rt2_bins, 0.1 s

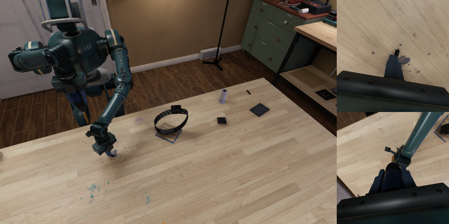R 545 -20 1148, 0 0 -100, 10 100 0, 38. L 583 16 782, -1 0 -100, -53 85 0, 0. Base. Camera 1222 104 1691, -64 26 -72, 37 93 0

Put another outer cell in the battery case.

0 128 128 128 128 128 128 191 128 128 128 128 128 128 255 128 128 128
